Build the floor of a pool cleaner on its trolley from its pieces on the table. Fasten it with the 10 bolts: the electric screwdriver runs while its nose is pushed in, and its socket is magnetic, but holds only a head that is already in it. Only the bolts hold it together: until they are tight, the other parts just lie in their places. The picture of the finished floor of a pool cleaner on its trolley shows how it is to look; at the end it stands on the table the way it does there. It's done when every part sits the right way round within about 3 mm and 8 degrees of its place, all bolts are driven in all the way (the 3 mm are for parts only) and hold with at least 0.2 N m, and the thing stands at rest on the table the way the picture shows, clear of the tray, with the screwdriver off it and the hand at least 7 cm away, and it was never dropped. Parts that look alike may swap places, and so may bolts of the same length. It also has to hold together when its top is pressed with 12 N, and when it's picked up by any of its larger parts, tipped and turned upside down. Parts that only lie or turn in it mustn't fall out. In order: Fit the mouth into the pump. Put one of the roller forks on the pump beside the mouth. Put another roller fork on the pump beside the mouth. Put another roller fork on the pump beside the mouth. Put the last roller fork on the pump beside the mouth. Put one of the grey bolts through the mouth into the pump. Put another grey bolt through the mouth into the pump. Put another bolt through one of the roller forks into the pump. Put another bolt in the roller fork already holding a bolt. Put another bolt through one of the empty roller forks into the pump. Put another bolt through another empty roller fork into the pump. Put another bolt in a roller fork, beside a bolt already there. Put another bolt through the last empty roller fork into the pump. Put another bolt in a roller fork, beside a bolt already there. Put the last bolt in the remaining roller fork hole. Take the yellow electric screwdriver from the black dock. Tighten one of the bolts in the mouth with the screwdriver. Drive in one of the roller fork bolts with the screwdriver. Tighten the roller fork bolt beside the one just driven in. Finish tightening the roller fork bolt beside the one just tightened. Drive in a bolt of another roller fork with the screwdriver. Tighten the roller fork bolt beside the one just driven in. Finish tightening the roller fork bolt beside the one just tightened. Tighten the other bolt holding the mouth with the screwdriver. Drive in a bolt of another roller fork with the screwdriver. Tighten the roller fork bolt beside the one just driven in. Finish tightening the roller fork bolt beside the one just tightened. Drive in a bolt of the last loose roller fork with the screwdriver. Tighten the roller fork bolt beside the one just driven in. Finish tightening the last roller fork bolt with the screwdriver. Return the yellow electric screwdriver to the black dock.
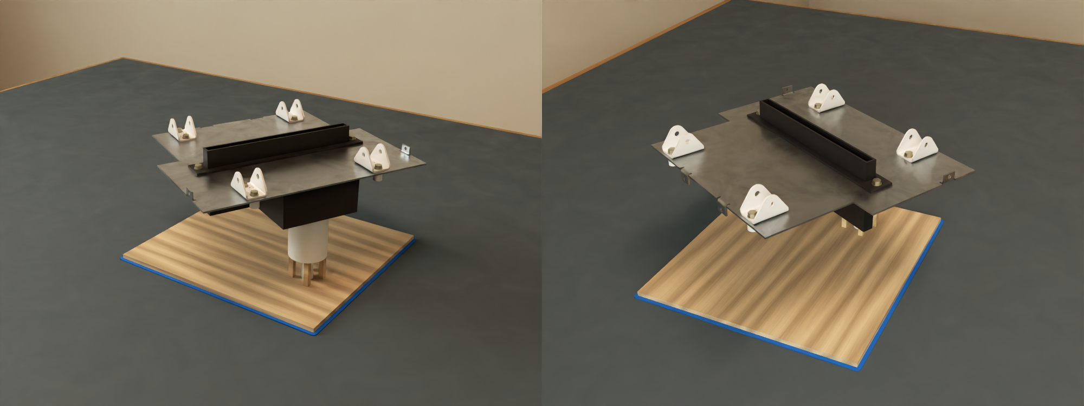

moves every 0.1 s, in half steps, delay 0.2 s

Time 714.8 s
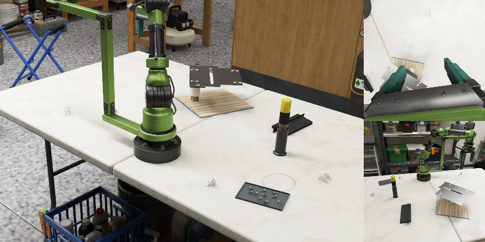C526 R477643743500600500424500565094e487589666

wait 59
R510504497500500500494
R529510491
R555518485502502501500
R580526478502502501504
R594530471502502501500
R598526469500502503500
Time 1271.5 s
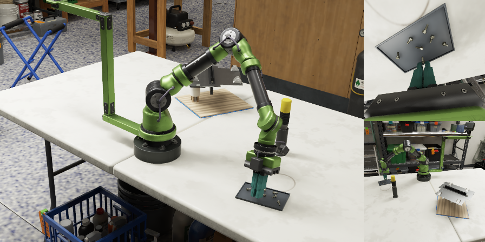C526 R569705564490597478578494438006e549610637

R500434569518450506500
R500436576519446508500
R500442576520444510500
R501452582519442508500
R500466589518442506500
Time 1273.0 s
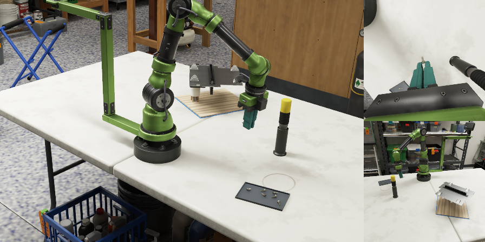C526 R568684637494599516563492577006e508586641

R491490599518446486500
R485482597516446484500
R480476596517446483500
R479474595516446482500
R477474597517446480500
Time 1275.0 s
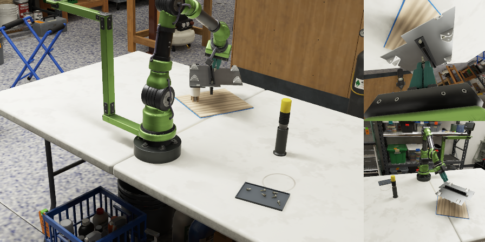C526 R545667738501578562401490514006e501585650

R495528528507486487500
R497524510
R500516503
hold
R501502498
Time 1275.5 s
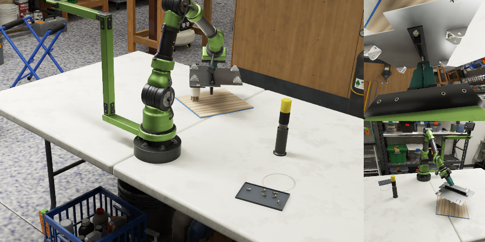C526 R543673746501575567400500501006e504587655

hold
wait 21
R499502502503494500500
R498504503507486500500
R499506502510486500500
R499506502507492500500
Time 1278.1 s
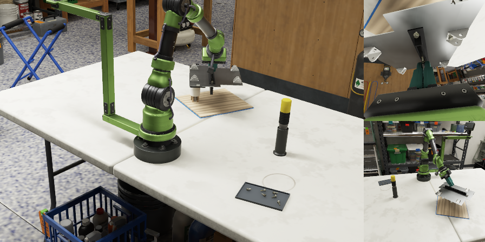C526 R543674746498573568400500497006e506587656

R499506502503496500500
R499502502500498500515
R500500500500500500508
hold
hold
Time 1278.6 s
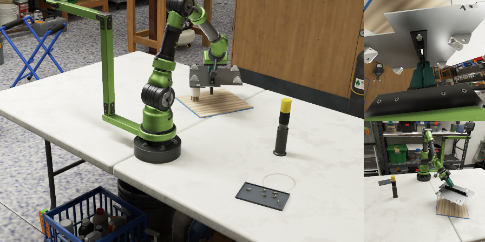C526 R543675746495571570400500492006e507588656

hold
R499498502494500501500
R499496502486502500500
R500498500476504500500
R501500498466506500500
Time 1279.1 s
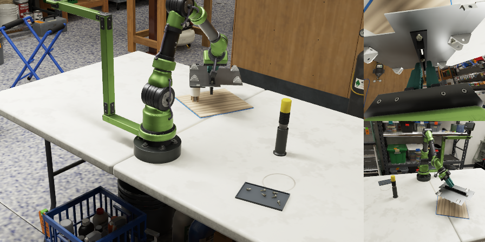C526 R543675746495573568400500493014e507588657

R501502498458508500500
R502502497457508499500
R503502495461508499500
R503500495466506500500
R502500497474504499500
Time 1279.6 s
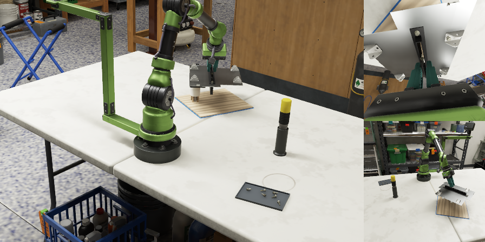C526 R543675746499593538400500499014e504590665

R501500498486504500500
R500500500494502501500
hold
hold
hold
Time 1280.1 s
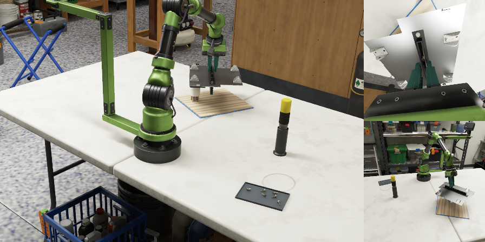C526 R544675745500597525400500502014e504592669

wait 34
R500500500500498500500
R497502500500486500500
R497504500500474500500
R497504500500466500500
R496504499500462500500
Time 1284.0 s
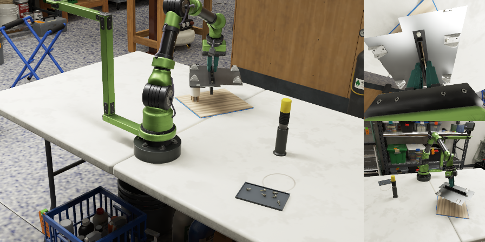C526 R543675745498597525400500492014e505592669

R496506499500462500500
R497506500500466500500e507506510
R497506500500476500500
R497508500500488500500
R500506500500496500500
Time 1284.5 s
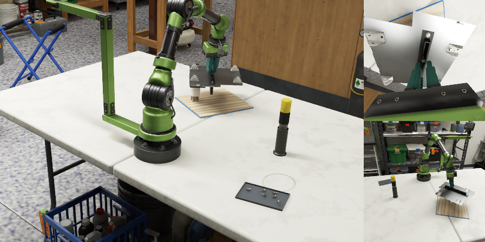C526 R542676745490597524408500461014e508593671

hold
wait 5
R500500500500500500486
hold
hold
hold
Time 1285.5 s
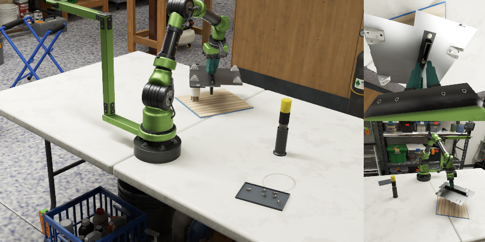C526 R542677745490597523408500460009e508594671

hold
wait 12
R500494500
R498478499500498500500
R492466497500490500500
R479468492499472502500
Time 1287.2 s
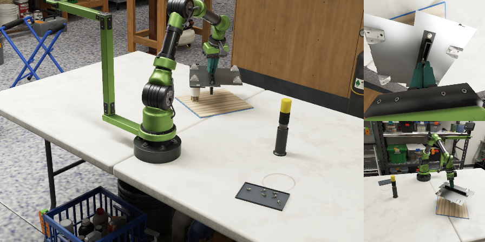C526 R542674745489597523409500459006e508593671

R468476487499458502500
R462484485498450503500
R460490484498448503500
R460494484498448503500
R460498484498448503500
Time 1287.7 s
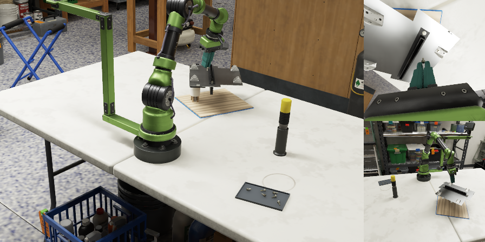C526 R533669741479597515433497426006e507592668

R463502483497446500500
R463504483497446500500
R463508483496446502500
R466514483496450502500
R470520483497456500500
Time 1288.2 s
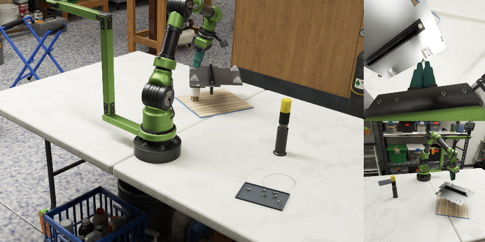C526 R524670737474597502472495404006e507592668

R477526488497464500500
R486528495499478502500
R494528498500490500500
R498524499
R500516500
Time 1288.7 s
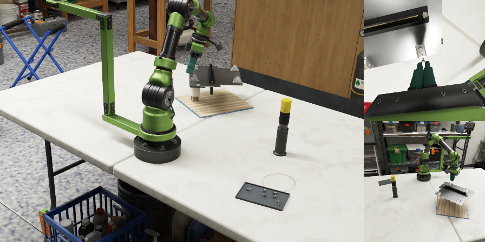C526 R519677734474596494500493400006e508593670

R500506500
hold
hold
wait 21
R500502500500500497500
R499502502503502492500
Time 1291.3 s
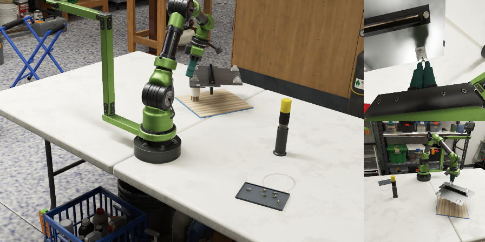C526 R519678734474596494499493400006e508593670

R499502502504502491500
R500502500503500492500
hold
hold
hold
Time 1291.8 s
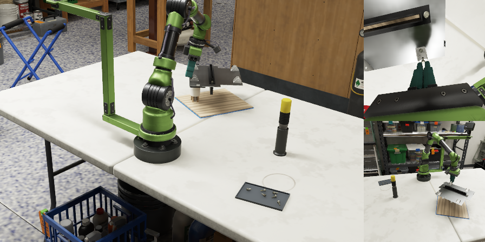C526 R518679735480598496498496400006e506592669

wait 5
R498504499
R498508499
R500508500
hold
hold
hold
hold
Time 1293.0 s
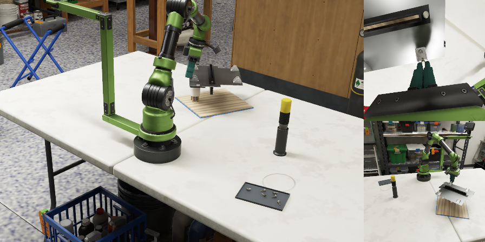C526 R518679735480598496498495400006e506592669

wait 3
R499504502
hold
R499504502500500500500
R498504503
hold
R497502500
R497500498
R498500496
R500500497
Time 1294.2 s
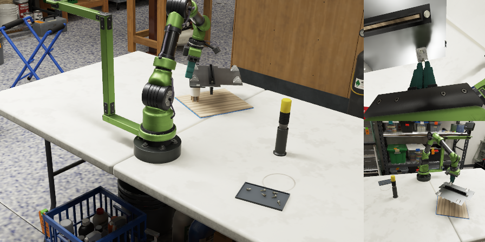C526 R518680735480598496498496400006e506592670

R500500497
R501500498
R503500500
R502500501
R500500503
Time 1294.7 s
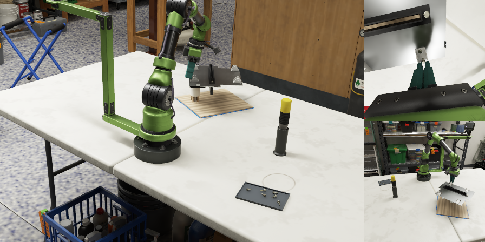C526 R518680735480598496498495400006e506592669

hold
R497498500
hold
R497500498
R498502499
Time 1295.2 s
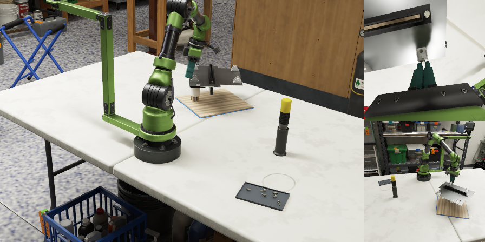C526 R518680735480598496498495400006e506593670

R500504500
hold
hold
hold
hold
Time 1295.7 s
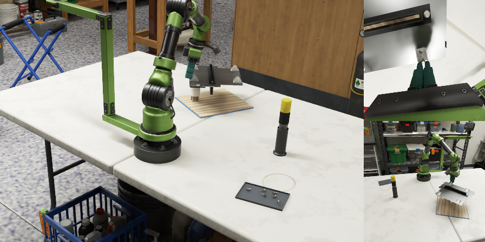C526 R518680735480598496498495400006e507593670

hold
hold
hold
hold
R498500499500500497500
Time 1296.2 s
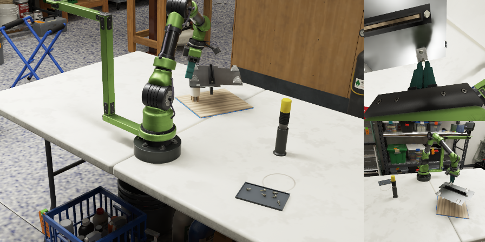C526 R518680735480598496498495400006e507593670

R497500500499498494514
R497500500501498496504
hold
hold
hold
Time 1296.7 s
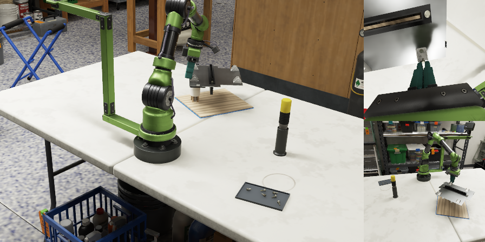C526 R518680735483598496499496400018e506592669

hold
hold
hold
hold
hold
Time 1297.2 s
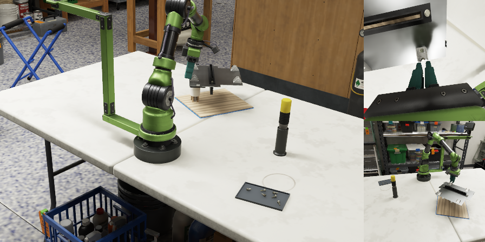C526 R518680735483598496499496400010e506592669

hold
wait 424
R496488499
R491472499500502500503
R506454492500514500500
R536444481500532500500
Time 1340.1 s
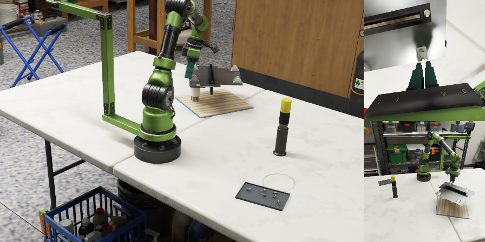C526 R517677735483598496498496400010e505592668

R561444470499546502500
R570448461497554500500
R573456454498556499500
R574466445498556499500
R574480435500556500500
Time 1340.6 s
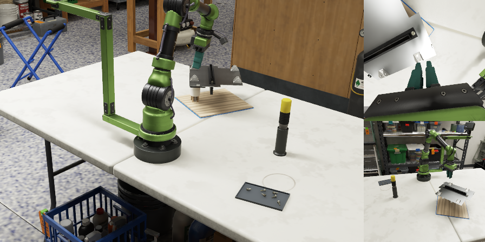C526 R532663727483598503458495409013e504588659

R572490426500556500500
R570498422497556500500
R570500422497554500500
R570502422500554500500
R570502420500556500500
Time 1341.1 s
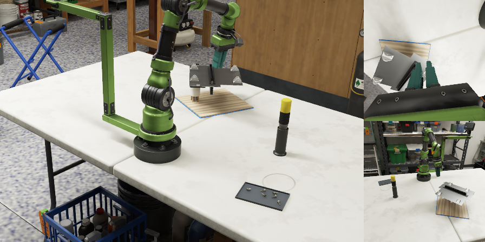C526 R550661710485598509422494438013e504586651

R571500418497556500500
R571500418497554500500
R570500420498554499500
R570502420500554500500
R564502418500554500500
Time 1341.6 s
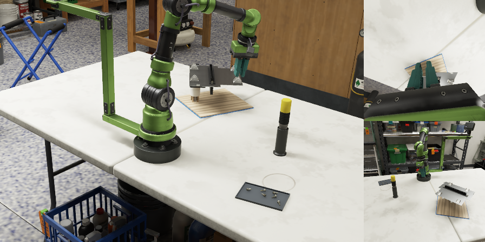C526 R569661688491599515401494485013e506586647

R554500414500556500500
R541500409497556500500
R527502404497556500500
R514502402500554500500
R503502399500554500500
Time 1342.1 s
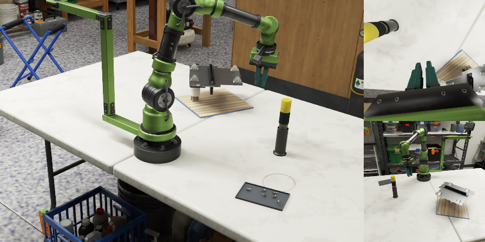C526 R584661662500599516409493541013e509586645

R496500396500556500500
R492498394499556502500
R491498393499554502500
R491500393499554502500
R489500391500556500500
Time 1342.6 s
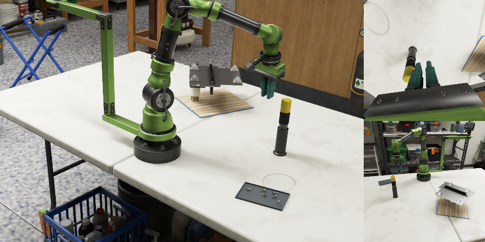C526 R584661634508599514441493580013e505585639

R489500391500556500500
R488500393500554500500
R488500393499554502500e526506501
R490504394499556502500
R492510401500554500500
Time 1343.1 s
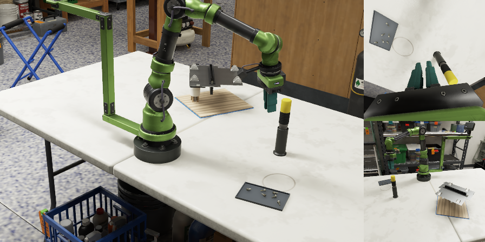C526 R582661608513599510484492598013e508585637

R492536411500556500500
R494566429500556500500
R494588444500556500500
R493592448500556500500
R494594449500556500500
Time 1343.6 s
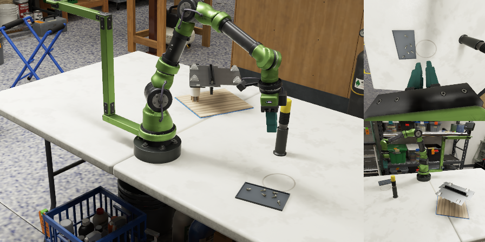C526 R580674583516599502540492591013e522590637

R494594449500556500500
R496592450500554500500
R495590452500552500500
R497582463498542499500
R499570477498528499500
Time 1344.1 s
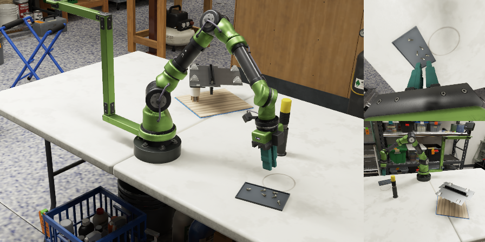C526 R579696571515599495577492564013e540602632

R500550490500514500500
R500530497
R500514500
hold
hold
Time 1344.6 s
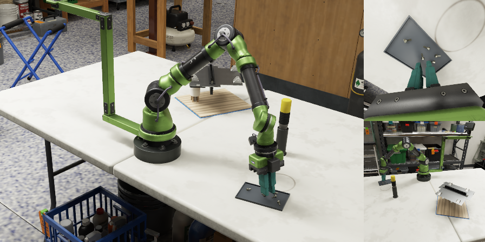C526 R578710566513599492587492549013e547608629

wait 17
R500502500
R501508498502496501500
R502516497503492502500
R502518497
R503514500
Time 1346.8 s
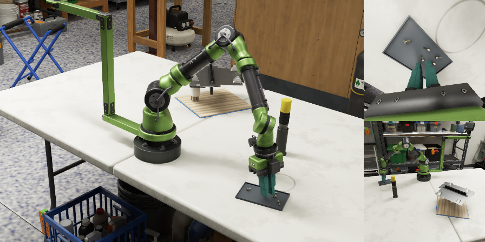C526 R578711566513599493586492550013e548609628

R502508501
R500502500
hold
R500500500500500500487
R500500500
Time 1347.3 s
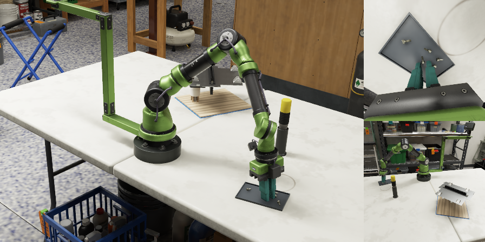C526 R579714566513599494585492552013e548610627

hold
hold
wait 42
R500498500
R500484500
R500462503
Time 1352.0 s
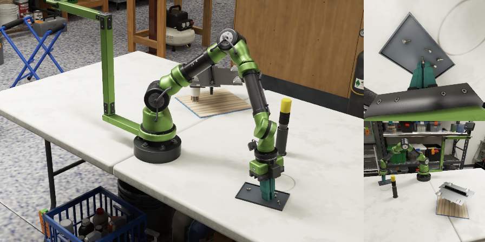C526 R579713566513599494585492552006e548610627

R499444519498502499500
R495432538497506500500e466462557
R493428559494508501500
R492430570493508503500
R490438576493510503500
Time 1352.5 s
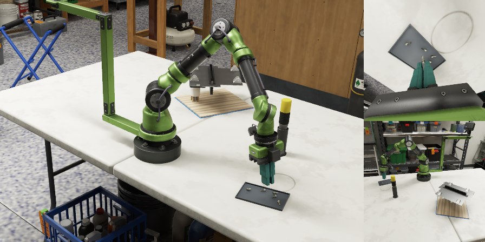C526 R578699573513599491587493549006e540601638

R489444581493510503500
R489456588492510501500
R490470593492510501500e440490580
R491482599492510501500
R488492602493510503500
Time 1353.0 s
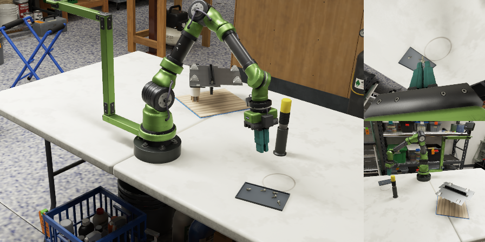C526 R575685595511598482591497542006e523594658

R487496604492510501500
R487498604492510501500
R489500605493510500500
R489500605494510501500
R489496605493510500500
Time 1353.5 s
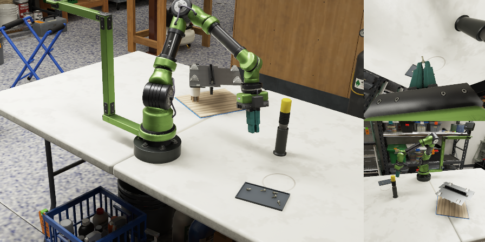C526 R571684626509596473595500533006e507599681

R487492604493510500500
R483488603492510501500
R479484601492510501500
R477480601493508500500
R475476600493508500500
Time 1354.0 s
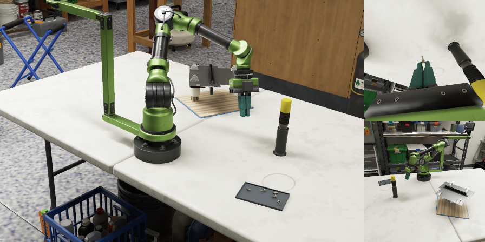C526 R566681650507594465597502524006e491612697

R475474600493510500500
R475474600493510500500
R473472599493510500500e470530515
R473472599491510499500
R475472600491508499500
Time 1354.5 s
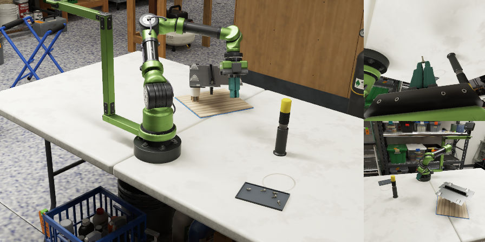C526 R559674677505591458599502516006e478620701

R475470600492508501500
R475472600492510501500
R475476600493510500500
R475486600493508500500
R475494600493508500500
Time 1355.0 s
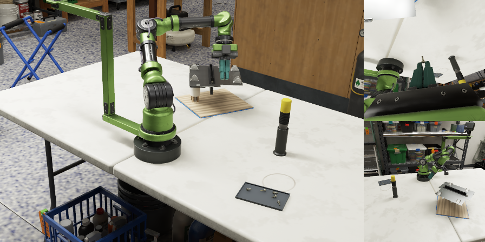C526 R550666707502587450600501507006e478623703

R475506597491510499500
R475518593491510499500
R481528575493506500500
R488534551497504500500e532520510
R496530527
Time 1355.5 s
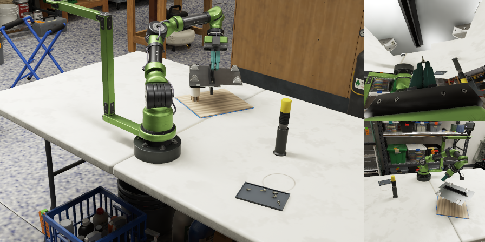C526 R544669728500583444600500500006e488628707

R500522510
R502514501
hold
hold
hold
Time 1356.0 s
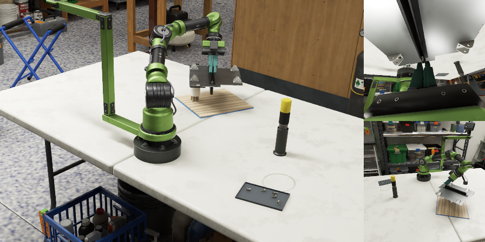C526 R543674732499583444600501499006e489631709

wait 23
R499504502504500498500
R499508502507498497500
R499508502
R499506502
R500504500
